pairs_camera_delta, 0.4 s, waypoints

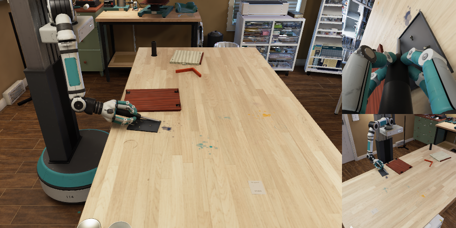R -179 7 1334, 93 22 28, -36 52 78, 25, tips 0 -20 145, 18 -5 146, 11 16 146, -13 18 146, -22 -6 146. Base. Camera 1505, 0 -86 -52

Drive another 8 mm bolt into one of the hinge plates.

position x=+2 y=+0 z=+1 rotation rx=+27.7 ry=+6.3 rz=+8.8 grip=-15 thumb thumb_x=-3 thumb_y=+23 thumb_z=-15 index index_x=-29 index_y=+8 index_z=-21 middle middle_x=-22 middle_y=-25 middle_z=-25 ring ring_x=+19 ring_y=-34 ring_z=-28 little little_x=+34 little_y=+16 little_z=-27 | base forward=+0 left=+0 turn_left=+0.0
